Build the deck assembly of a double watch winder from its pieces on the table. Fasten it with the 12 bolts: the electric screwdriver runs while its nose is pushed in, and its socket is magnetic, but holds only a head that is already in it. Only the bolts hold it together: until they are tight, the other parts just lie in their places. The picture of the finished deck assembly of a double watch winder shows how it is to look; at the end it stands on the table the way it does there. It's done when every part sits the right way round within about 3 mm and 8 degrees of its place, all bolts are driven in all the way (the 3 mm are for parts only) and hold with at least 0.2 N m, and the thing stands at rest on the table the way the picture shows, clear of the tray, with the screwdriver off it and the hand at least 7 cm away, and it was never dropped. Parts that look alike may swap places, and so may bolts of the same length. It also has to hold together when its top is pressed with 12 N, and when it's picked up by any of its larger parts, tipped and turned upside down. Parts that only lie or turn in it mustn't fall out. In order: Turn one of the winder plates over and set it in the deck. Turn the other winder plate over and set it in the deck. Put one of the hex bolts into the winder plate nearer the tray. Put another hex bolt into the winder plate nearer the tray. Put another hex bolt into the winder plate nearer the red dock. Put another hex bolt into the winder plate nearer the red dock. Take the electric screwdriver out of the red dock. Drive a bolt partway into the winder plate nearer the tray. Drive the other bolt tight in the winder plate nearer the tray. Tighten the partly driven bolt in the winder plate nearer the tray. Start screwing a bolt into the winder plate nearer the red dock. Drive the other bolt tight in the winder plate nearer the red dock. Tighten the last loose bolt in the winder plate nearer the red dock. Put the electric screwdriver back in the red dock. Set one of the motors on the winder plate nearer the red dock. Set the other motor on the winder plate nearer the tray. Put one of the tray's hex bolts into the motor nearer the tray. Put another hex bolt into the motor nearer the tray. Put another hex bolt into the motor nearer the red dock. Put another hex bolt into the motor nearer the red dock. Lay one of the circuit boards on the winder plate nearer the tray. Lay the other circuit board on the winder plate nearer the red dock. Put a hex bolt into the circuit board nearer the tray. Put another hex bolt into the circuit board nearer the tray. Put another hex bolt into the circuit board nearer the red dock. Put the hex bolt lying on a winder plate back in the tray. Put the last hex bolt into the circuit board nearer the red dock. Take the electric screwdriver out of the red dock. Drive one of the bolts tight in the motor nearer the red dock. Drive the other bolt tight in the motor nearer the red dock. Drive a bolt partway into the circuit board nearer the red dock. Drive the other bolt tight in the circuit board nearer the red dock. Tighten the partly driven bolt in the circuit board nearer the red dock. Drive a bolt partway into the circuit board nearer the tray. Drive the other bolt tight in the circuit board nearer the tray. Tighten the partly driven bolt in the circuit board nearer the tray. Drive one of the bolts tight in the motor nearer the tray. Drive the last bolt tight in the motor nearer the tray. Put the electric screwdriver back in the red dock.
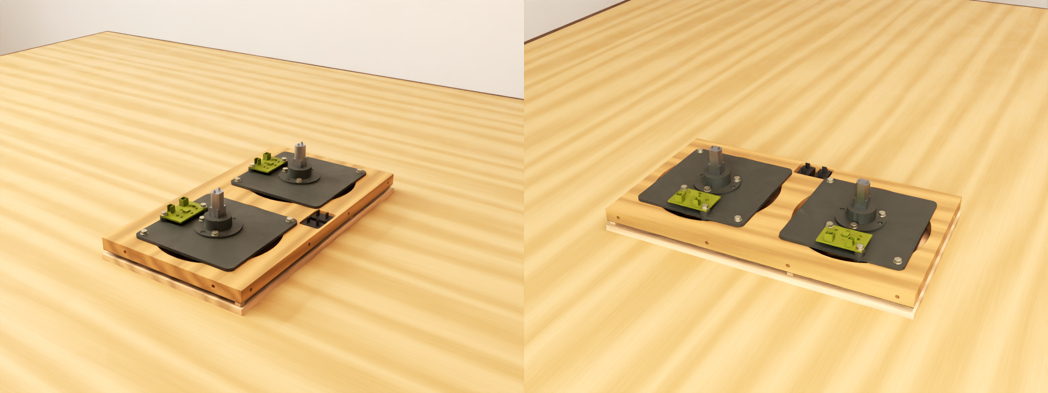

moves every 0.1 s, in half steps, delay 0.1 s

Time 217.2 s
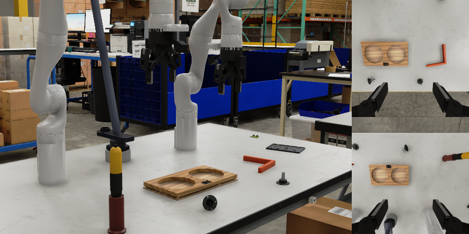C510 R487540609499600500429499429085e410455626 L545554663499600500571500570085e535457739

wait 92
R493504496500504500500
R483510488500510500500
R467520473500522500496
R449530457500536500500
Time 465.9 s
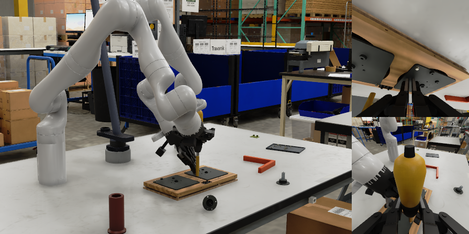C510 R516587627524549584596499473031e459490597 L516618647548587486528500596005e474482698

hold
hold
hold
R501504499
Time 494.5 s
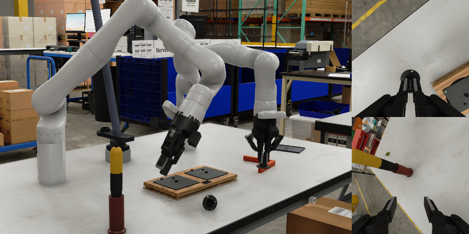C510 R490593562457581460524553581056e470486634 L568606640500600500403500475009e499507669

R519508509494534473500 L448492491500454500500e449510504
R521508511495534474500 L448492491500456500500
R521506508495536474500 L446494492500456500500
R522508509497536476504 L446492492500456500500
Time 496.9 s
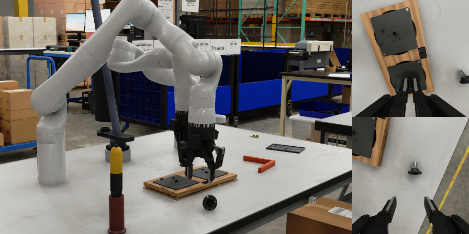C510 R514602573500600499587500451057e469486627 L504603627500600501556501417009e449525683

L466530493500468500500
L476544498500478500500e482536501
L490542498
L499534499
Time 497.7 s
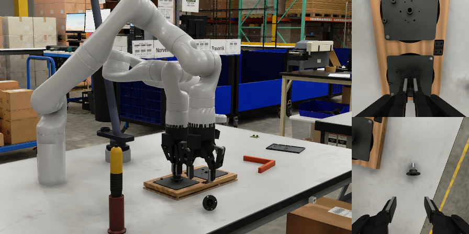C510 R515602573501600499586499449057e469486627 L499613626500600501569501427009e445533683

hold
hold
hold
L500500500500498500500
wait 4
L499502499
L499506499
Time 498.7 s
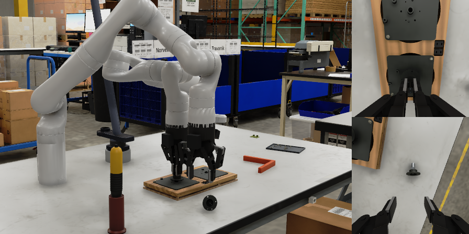C510 R515602573501600499586499449057e469486627 L499613626500600501570501428009e445533683

L499508499
L500510500
L500508500
L500508500
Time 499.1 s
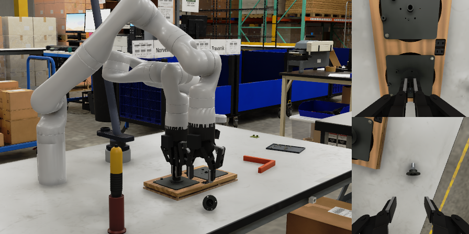C510 R515602573501600499586499449057e469486627 L499615626500600501569501428009e445534683

L500506500
L500506500
hold
L501504501500500500500
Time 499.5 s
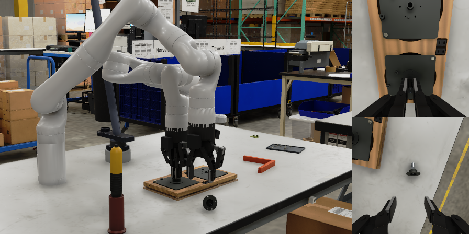C510 R515602573501600499586499449057e469486627 L499616626500600501570501428009e445534683

hold
hold
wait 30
L501504501500500500514
L501504501500500500508
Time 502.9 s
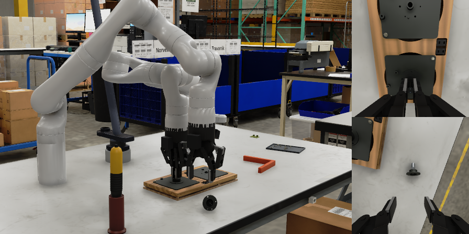C510 R515602573501600499586499449057e469486627 L499616626500600500569500428009e445534683

hold
L499504501
hold
hold
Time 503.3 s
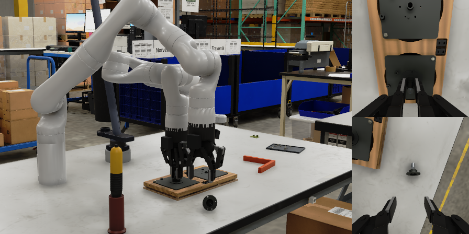C510 R515602573501600499586499449057e469486627 L499616626500600500569500428017e444534683

Le503494500
Le508470503
Le514450506
Le520444506
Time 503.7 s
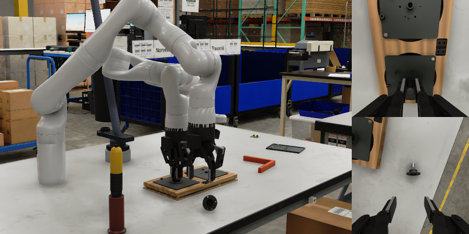C510 R515602573501600499586499449057e469486627 L499616626500600501569500428017e446528684

Le522444506
Le525444507
Le528446504
Le531448504
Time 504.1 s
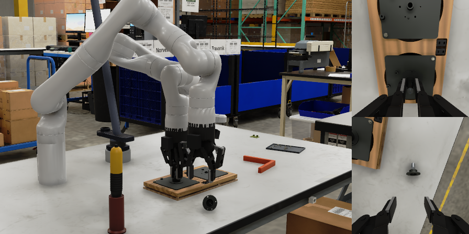C510 R515602573501600499586499449057e469486627 L499616626500600501569500428017e451516685

Le534452504
Le535454503
Le537456501
Le538460503
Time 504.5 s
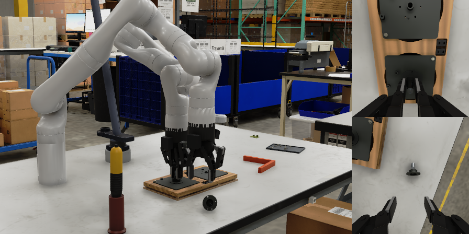C510 R515602573501600499586499449057e469486627 L499616626500600501569500428017e458505686

Le540462501
Le541464500
Le543466499
Le543470499
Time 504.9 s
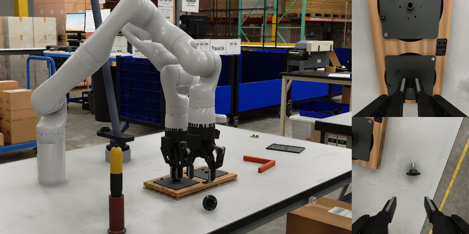C510 R515602573501600499586499449057e469486627 L499616626500600501569500428017e467497687

Le543472499
Le544474497
Le544478497
Le544480497
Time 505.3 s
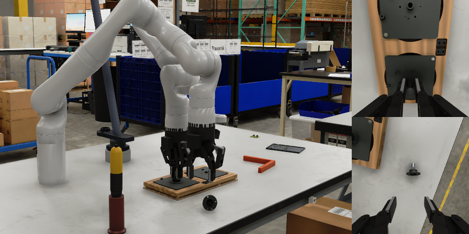C510 R515602573501600499586499449057e469486627 L499616626500600501569500428017e475492687

Le544482497
Le544484497
Le543486496
Le543488496
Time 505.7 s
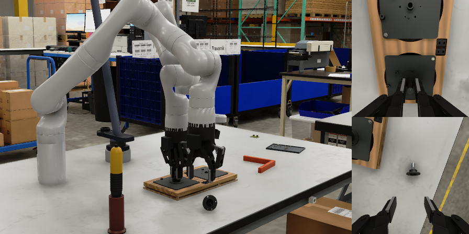C510 R515602573501600499586499449057e469486627 L499616626500600501569500428017e484488687

Le543490496
Le543492496
Le543492496
R503502503 L500502500e534494496
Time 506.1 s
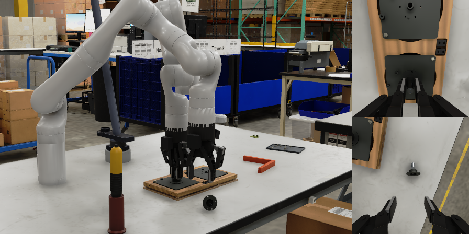C510 R515602573501600499586499449057e469486627 L499616626500600501569500428017e493485686

R510504510 L500498500
R520512522 L500486500
R530518532 L501468501
R530524532 L508454503
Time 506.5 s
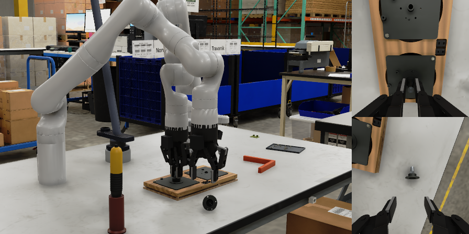C510 R519605579501600500586499449057e471488629 L499611626500600500569500428017e495484688

R522526521 L518452513
R511524509 L542456524e536466530
R504518504 L567468536
R503510503 L582480544
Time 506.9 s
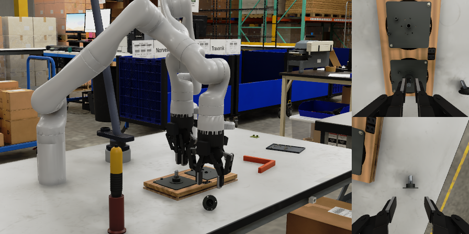C510 R522609581501600499586499449057e474491630 L508604631500600500570500428017e501477694

L583486545
L588484544
L587484550
L587484550
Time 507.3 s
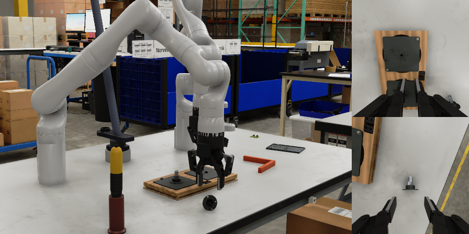C510 R522610581501600499586499449057e474491630 L526601641500600500569500428017e511471701

L585482547
L585480547
L585480547
L586482548
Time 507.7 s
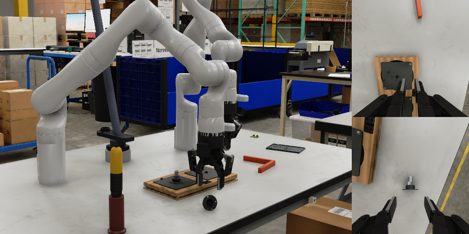C510 R522610581501600499586499449057e474491630 L545597651500600500569500428017e519467707

L586482546
L587484547
L589486548
L589486548
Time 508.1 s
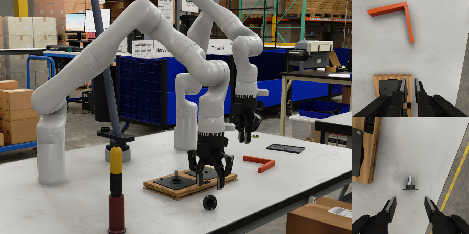C510 R522610581501600499586499449057e474491630 L566593663500600501569500428017e527465713

L589486546
L585484544
L582486544
L568488538
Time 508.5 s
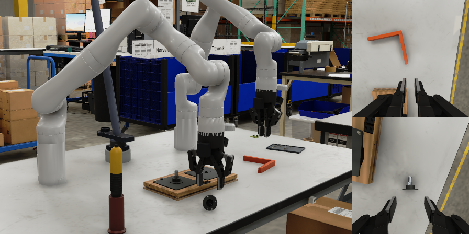C510 R522610581501600499586499449057e474491630 L582590671500600500569500428017e535465717

L547494527
L526498514
hold
L501500501
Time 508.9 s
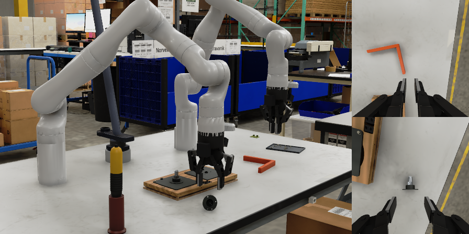C510 R522610581501600499586499449057e474491630 L589589675500600500569500428017e539465718

hold
hold
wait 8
R500502500
R500506500
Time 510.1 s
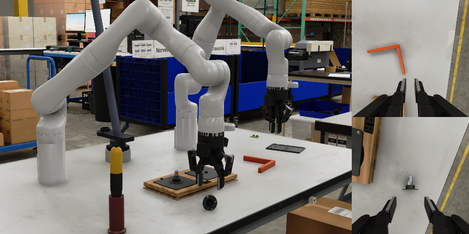C510 R522610581501600499586499449057e474491630 L589589675500600501569500428017e538465718

R499516499
R499524499
R499528499
R500526500
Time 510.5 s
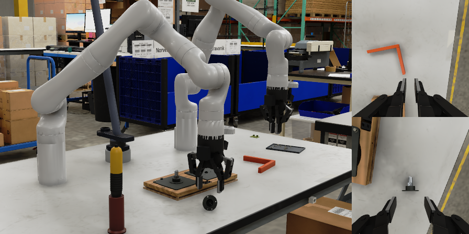C510 R522614580501600499586499449057e475493629 L589589675500600501569500428017e538465718

R500526500
R501524499
R500524500
R497522500
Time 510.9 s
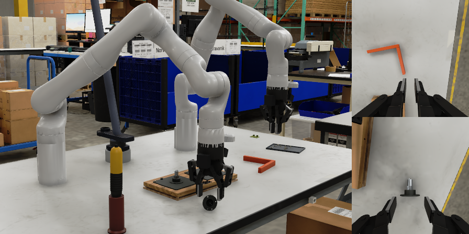C510 R522619580501600499586499449057e477495628 L589589675500600501569500428017e538465718

R497520500
R500516500
R500510503
hold
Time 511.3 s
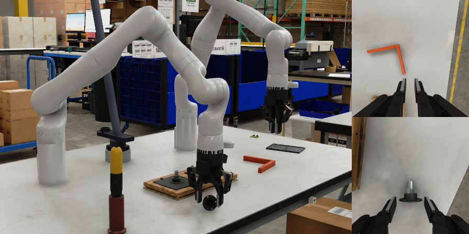C510 R521623580501600500586499449057e478497628 L589589675500600501569500428017e538465718

R500502500
R501500499500500500460
R500500500500500500460
R500500500500500500460
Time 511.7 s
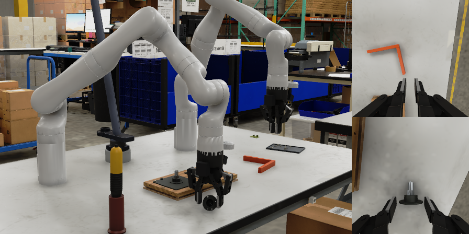C510 R521623581501600499586499449045e478497628 L589589675500600501569500428017e538465718

R500500500500500500460
R500500500500500500490
R500500500500500500490
R500500500500500500490
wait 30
R500498500 L499498499499498501500
R500494500 L493494496498494504500
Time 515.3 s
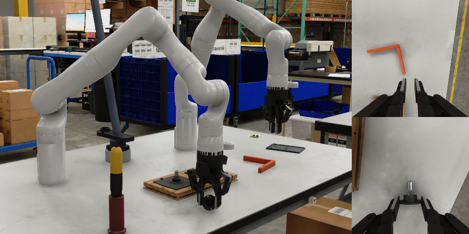C510 R521623581501600500586499449044e478497628 L588589675500600500570500428017e539465718

R501488499 L486488491498488510500
R500474500 L475478485497480517500
R501458504499502499500 L468470478495472521500
R502446514493506490500e472456537 L463466475493468525500
